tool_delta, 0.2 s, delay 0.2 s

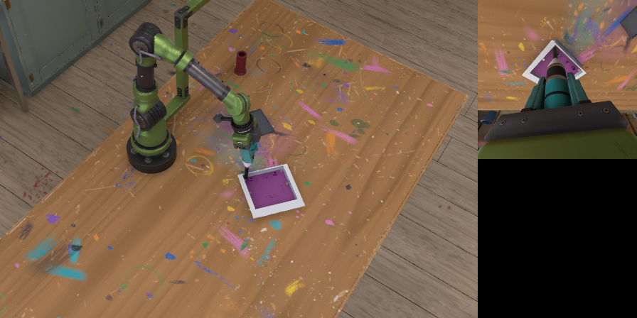R 127 1479 1093, 24 97 -8, 31 0 95, 40. Camera 1657, 5 81 59, 100 -6 0

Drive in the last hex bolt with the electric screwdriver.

R502500503500500500491
